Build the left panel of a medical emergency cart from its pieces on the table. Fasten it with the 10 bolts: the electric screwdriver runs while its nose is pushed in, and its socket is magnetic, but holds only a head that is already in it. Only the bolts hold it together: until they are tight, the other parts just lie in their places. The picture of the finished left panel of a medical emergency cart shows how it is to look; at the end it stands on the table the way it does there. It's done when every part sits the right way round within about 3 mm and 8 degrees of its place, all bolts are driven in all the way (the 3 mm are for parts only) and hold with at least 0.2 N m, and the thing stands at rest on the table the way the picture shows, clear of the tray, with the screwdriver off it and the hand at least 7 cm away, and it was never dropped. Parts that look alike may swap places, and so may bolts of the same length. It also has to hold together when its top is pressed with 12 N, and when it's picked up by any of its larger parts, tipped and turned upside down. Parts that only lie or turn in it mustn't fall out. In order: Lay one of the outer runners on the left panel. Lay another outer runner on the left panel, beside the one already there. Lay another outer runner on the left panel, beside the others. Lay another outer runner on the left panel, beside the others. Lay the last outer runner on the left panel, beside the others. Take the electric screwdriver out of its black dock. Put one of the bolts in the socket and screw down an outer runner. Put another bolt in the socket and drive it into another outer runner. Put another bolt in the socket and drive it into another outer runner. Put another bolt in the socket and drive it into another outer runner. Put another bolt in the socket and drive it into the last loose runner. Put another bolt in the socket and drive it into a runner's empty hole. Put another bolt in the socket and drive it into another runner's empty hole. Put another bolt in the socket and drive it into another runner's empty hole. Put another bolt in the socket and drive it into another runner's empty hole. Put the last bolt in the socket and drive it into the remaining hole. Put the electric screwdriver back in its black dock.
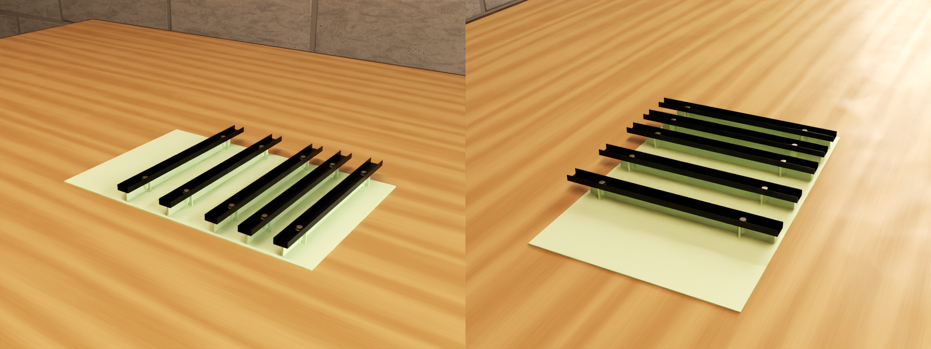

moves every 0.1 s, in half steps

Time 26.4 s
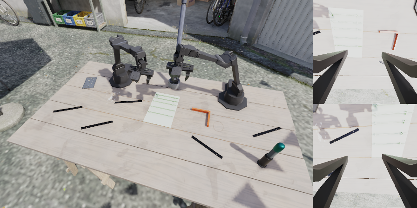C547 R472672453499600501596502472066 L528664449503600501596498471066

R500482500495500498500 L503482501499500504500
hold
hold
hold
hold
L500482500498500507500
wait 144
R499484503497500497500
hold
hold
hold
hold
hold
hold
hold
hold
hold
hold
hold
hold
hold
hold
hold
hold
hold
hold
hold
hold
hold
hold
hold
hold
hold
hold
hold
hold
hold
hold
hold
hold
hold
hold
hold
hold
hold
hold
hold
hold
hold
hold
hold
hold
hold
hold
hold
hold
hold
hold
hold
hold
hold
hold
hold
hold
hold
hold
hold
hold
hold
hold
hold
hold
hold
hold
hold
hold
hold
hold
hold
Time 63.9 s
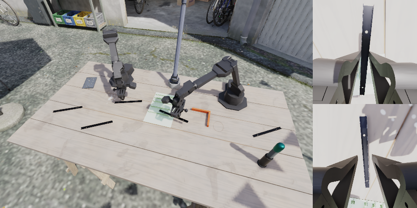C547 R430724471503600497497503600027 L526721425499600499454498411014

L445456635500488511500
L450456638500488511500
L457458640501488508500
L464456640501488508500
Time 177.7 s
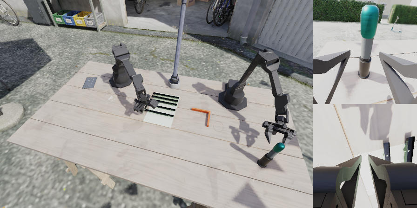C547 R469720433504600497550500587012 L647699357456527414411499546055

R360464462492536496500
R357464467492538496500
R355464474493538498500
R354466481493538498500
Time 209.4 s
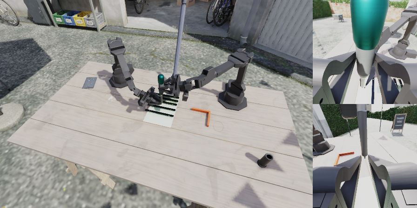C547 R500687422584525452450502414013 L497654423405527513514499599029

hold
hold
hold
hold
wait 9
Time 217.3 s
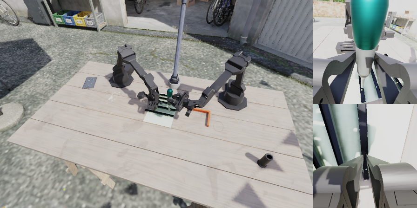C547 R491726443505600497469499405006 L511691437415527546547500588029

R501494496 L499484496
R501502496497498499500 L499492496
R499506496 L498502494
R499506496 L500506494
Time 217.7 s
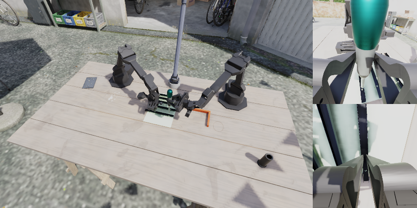C547 R491727443505600497469499405006 L511693437415527546547500588029

R497504499 L500506494
R497504499500500500500 L501504491
R497502499 L499500492
L500494494
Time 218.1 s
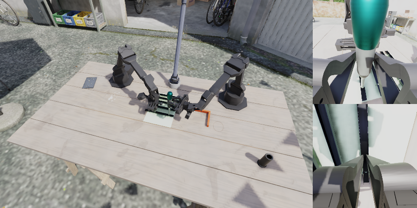C547 R491729443505600497469499405006 L511697436415527546547500588029

hold
L499482496
L499482496
L499484496
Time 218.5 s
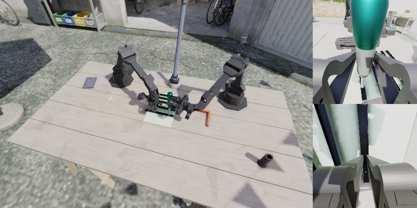C547 R491729443505600497469499405006 L511698436415527545547500588029

L497484499
L496484501
L495488504
L495490504
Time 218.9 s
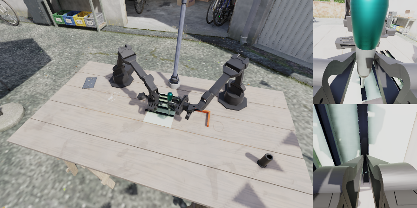C547 R491729443505600497469499405006 L511698436415527545547500588029

hold
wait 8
L494478500
L491472499
L489472498
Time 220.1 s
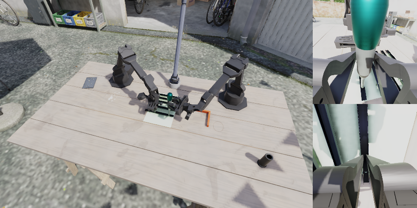C547 R491729443505600497469499405006 L511699436415527545547500588029

L489474500
L491478503499502504500
L494484506
L496486506
L499486503
L499488503499500503500
L500490500
L501494497
L501500497498500501500
L503506497497498499500
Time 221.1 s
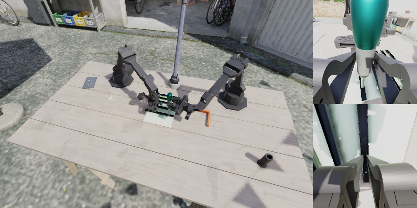C547 R491729443505600497469499405006 L511699436415527545547500588029

L502512495
L503516497497498497500
L503518497497500497500
L503518497
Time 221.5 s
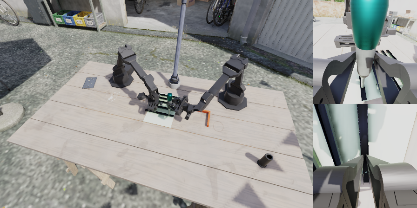C547 R491729443505600497469499405006 L511700436415527545547499589029

hold
L503514497497500497500
hold
hold
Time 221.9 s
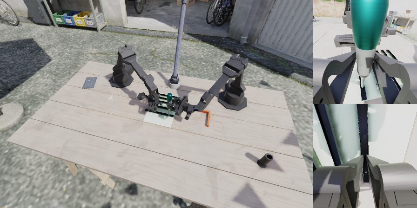C547 R491729443505600497469499405006 L511700436415527545547499588029

hold
hold
L504514494
hold
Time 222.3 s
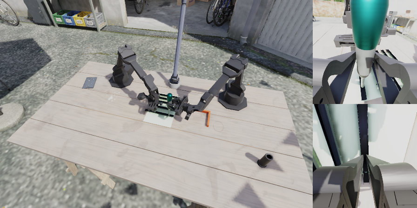C547 R491729443505600497469499405006 L511700436415527545547499588029

hold
hold
hold
hold
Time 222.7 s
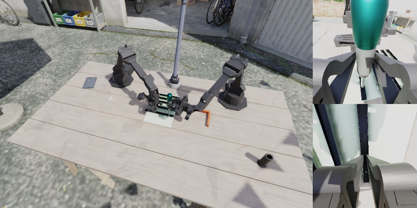C547 R491729443505600497469499405006 L511700436415527545547499588029

hold
hold
hold
hold
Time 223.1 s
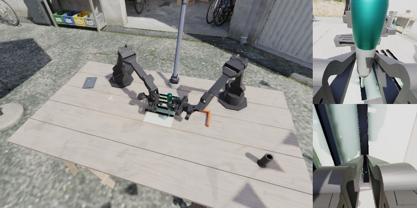C547 R491729443505600497469499405006 L511700436415527545547499588029

hold
hold
L502510493
L499506490495498498500
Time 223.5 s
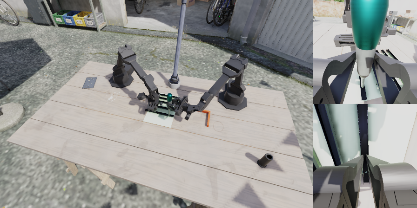C547 R491729443505600497469499405006 L511700436415527545547499588029

L499504490496500499500
L499504492
hold
hold
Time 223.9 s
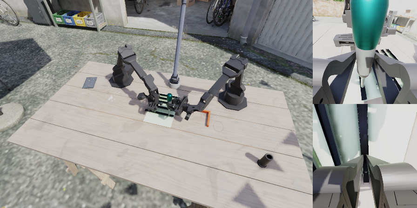C547 R491729443505600497469499405006 L511700437415528545547500588029

hold
hold
L499504490
hold
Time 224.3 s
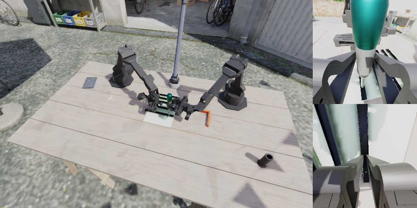C547 R491729443505600497469499405006 L511701437415528545547499588029

hold
hold
hold
L499504490
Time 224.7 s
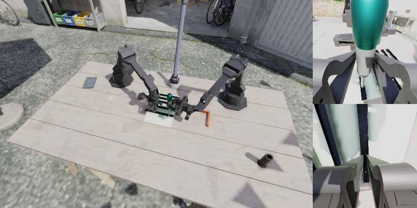C547 R491729443505600497469499405006 L511701437415528545547499588029

L502508493
L504512494497498499500
L505514496
hold
L505514496497500497500
hold
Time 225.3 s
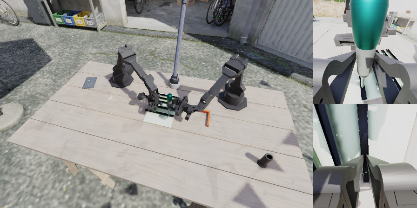C547 R491729443505600497469499405006 L511701436415527545546499589029

hold
hold
hold
hold
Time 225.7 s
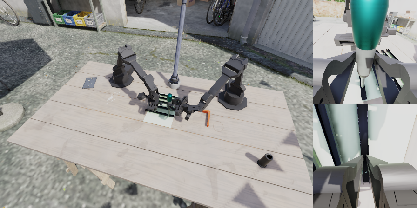C547 R491729443505600497469499405006 L511701436415527545546499589029

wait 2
L504510499
L502502499496500499500
L502492499496498499500
L500484500494496502500
L498478501495494504500
L498474501496492506500
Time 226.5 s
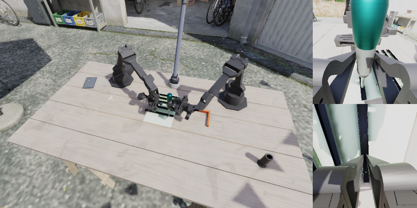C547 R491729443505600497469499405006 L511700436414527544545499589029

L497468499496492508500
L495456498495494510500
L493446498495496510500
L491438499
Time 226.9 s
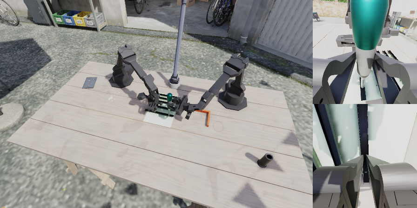C547 R491729443505600497469499405006 L511700436413527541542499591029

L493428498
L494416500
L496406499
hold
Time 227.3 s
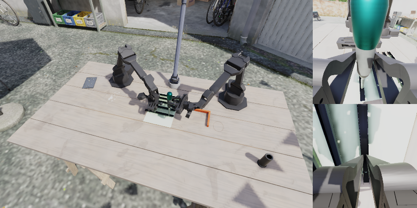C547 R491729443505600497469499405006 L511696437413528540542499591029

L495430498
hold
hold
hold
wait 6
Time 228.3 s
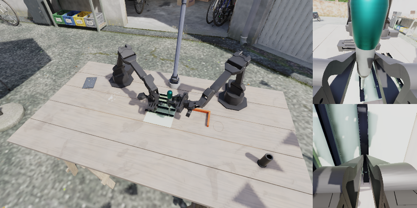C547 R491729443505600497469499405006 L511695437413528540542499591029

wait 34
L494448496496498512500
hold
hold
L495448498
hold
L495448498
hold
hold
hold
hold
hold
hold
hold
hold
hold
hold
hold
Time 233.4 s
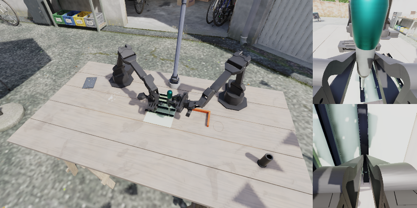C547 R491729443505600497469499405006 L511694437412527540541499591029

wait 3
R499494496 L495450498
R504482492497500497500 L496452499495500510500
R507470489494500496500 L494452500497500510500
R509468489 L494446500
R509464489494500494500 L490436497
R508456487 L485416494495498510500
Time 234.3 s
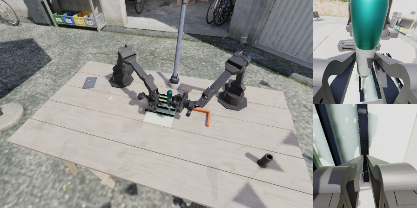C547 R491728443505600498469499405006 L511694436413528540541498591029

R507444485 L480392490493496509500
R500428483491498493500 L473368484493492509500
R488416477491496493500 L467348480493490509500
R464414470492494494500 L464334475491486511500
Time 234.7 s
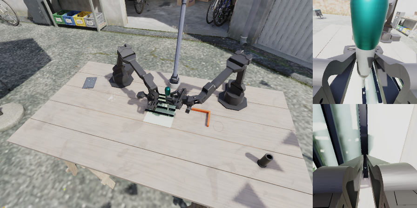C547 R489724443504600498471500404006 L507682433412530536537497593029

R436422463492492496505 L462324469489480512500
R408432456490488497500 L465318466490476514500
R384442453490486497500 L471316466491474518500
R369452457491484499500 L478324467492474520500
